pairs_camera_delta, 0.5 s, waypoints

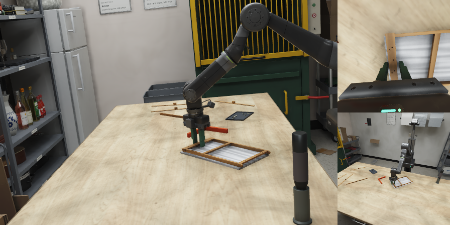R 124 126 1685, 12 97 23, 64 10 -76, 31. Base. Camera 1312, -11 -97 -24

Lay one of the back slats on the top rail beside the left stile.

position x=-6 y=-58 z=-14
